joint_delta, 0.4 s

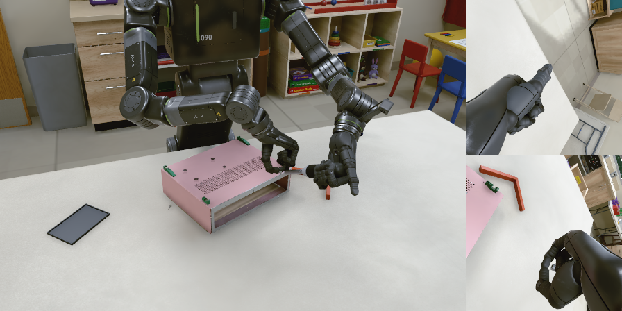R joints 50 12 -50 81 60 -74 -55, 509 26 188, 30 -4 -95, -12 99 -8, 0, tips 18 40 106, 20 52 108, 6 45 63, -10 43 56, -22 41 51. L joints 58 12 -38 54 68 -49 100, 702 14 303, 28 -96 -5, -55 -21 81, 0, tips 65 -95 80, 22 -38 73, 5 -31 65, -11 -30 65, -29 -45 76. Torso joints 393. Base. Camera 1318 -379 792, -81 28 -52, 32 95 0

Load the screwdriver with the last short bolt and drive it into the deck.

R499497498500497501504500t501504498i501496498m500499501r499500500l500500500 L503500498499498496504500t500500500i500499496m500496496r500499497l500500498 B500500500
